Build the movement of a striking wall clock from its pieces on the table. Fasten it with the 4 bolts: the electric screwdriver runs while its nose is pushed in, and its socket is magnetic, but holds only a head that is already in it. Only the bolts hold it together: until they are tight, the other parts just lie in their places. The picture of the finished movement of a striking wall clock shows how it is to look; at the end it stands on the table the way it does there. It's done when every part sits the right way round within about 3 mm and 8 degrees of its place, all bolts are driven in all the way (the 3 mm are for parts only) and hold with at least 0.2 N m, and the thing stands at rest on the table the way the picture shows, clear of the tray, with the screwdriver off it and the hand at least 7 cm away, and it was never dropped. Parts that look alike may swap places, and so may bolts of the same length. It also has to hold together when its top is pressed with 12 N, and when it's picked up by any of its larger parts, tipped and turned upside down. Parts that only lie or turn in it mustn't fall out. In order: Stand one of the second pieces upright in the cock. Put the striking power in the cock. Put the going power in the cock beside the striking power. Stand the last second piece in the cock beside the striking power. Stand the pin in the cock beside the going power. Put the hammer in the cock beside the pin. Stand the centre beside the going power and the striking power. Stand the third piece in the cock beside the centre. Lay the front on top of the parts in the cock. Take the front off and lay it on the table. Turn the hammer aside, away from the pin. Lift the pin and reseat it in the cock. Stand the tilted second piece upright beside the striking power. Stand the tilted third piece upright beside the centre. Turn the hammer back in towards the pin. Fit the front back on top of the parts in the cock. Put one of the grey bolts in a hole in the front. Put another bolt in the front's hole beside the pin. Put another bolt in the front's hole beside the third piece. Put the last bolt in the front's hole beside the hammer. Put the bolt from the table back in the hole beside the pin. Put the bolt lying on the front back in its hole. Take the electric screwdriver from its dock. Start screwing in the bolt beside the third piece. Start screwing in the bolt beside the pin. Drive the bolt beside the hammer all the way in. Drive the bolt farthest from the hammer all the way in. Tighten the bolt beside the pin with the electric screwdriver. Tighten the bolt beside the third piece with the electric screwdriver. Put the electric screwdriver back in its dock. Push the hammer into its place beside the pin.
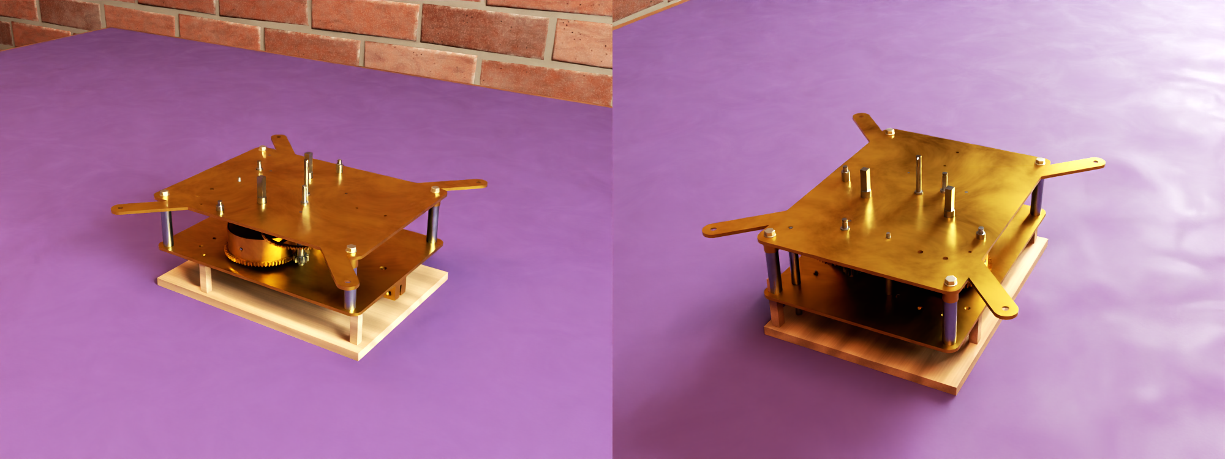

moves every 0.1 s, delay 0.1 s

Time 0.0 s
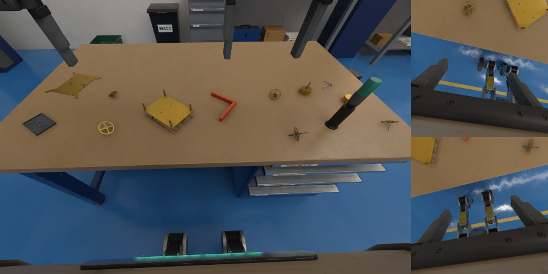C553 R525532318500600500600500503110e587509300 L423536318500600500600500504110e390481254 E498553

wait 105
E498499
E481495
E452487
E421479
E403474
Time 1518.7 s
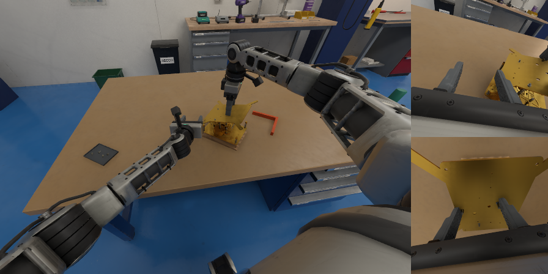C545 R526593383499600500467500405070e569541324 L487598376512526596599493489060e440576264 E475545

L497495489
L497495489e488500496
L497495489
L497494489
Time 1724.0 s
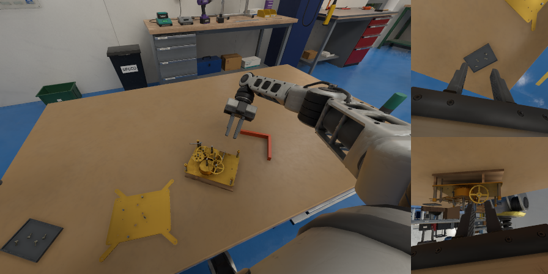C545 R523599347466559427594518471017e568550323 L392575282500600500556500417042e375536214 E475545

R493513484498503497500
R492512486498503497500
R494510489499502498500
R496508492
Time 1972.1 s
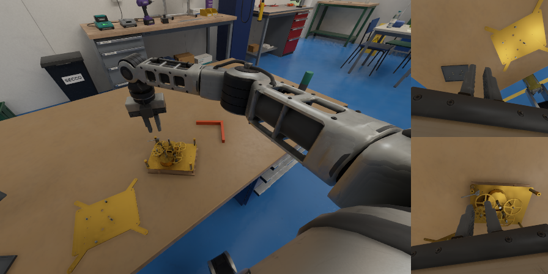C545 R454594351501600500598499522020e519538321 L392577282500600500597500476015e375537213 E475545

hold
hold
hold
hold
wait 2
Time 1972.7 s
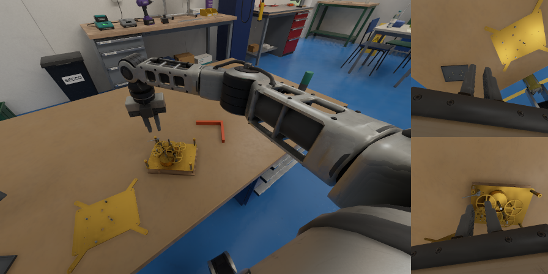C545 R454593351501600500597499523020e519538321 L392577282500600500597500476015e375537213 E475545

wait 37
R500502500500500500496
R500508499
R500514499500500500497
R500517499500500501500
R501517499500500501497
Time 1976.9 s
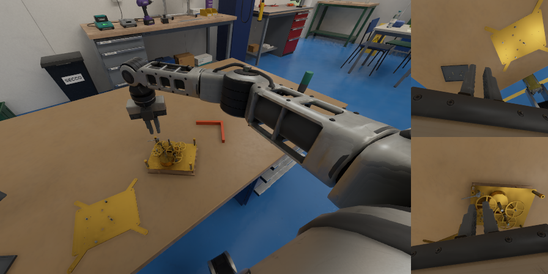C545 R454597351500600500597499523013e519540321 L392577282500600500597500476015e375537213 E475545

R500517500
R499515500e499504499
R499509499
hold
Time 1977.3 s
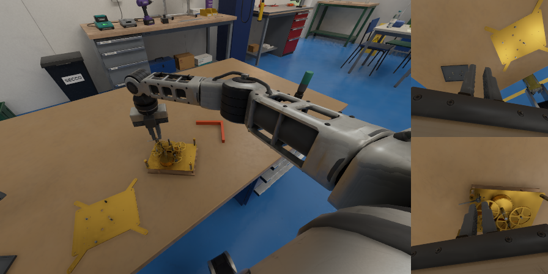C545 R454604351500600500597500523010e519542320 L392577282500600500597500476015e375537213 E475545

R500499500501500501500
hold
R500500500500500500500
hold
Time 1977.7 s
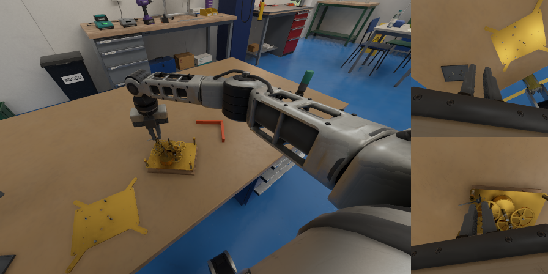C545 R454603351499600501597501523010e520542321 L392576282500600500597500476015e375536214 E475545

R500500500
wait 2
R500502501
R499503501
R499503501
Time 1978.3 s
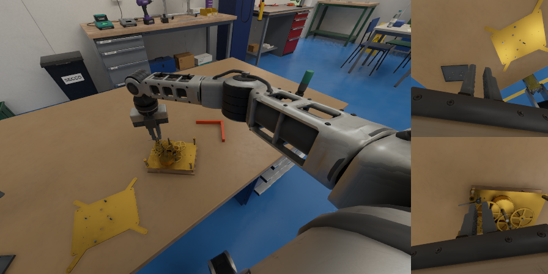C545 R454604351499600501597501523010e520542320 L392576282500600500597500476015e375536214 E475545

R500503502
hold
hold
R500500500499500500503
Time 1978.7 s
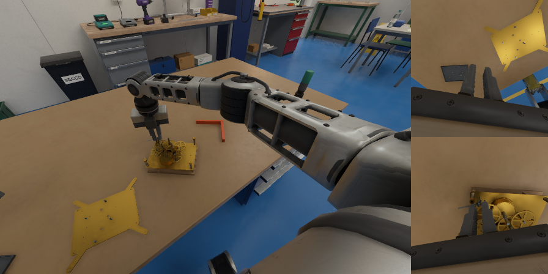C545 R454605352499600501597501523010e519543320 L392576282500600500597500476015e375536213 E475545

R500500500499500500503
R500500500500500500495
hold
hold
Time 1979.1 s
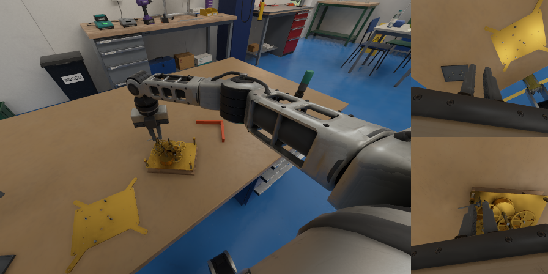C545 R454605352499600500597501523006e519543320 L392576282500600500597500476015e375536213 E475545

R500501500
hold
R500502500
R499502500500499500493
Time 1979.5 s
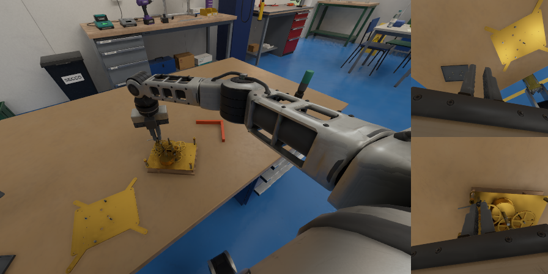C545 R454605352499600500597501523007e519543320 L392576282500600500597500476015e375536214 E475545

hold
hold
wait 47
R500499501
R499498501500500501500
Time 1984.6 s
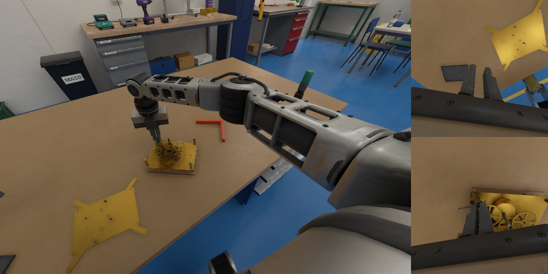C545 R454606352499600500597501523004e519543320 L392576282500600500597500476015e375536214 E475545

R499498501500495501500
R500499501500489501500
R501499501500485500500
R501500500500484500500
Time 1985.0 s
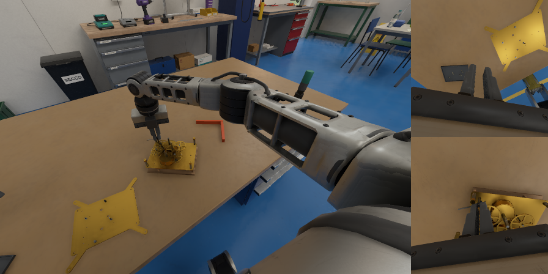C545 R454605352498600500595502531004e519543320 L392576282500600500597500476015e375536214 E475545

R501500500500484500500
R501499500500484500500
R501499500500484500500
R501499500500485500500
